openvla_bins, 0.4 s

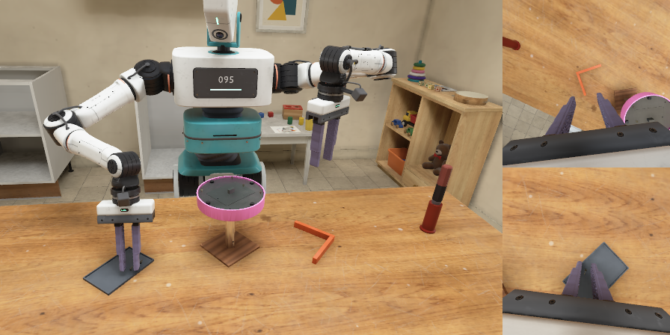R -310 247 893, -1 98 18, -99 1 -13, 22. L 190 -25 951, -4 90 44, -70 29 -66, 52. Base. Camera 655, 4 -90 -44

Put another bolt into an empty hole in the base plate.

126 133 132 128 132 129 26 128 128 128 128 128 128 104 128 128 128
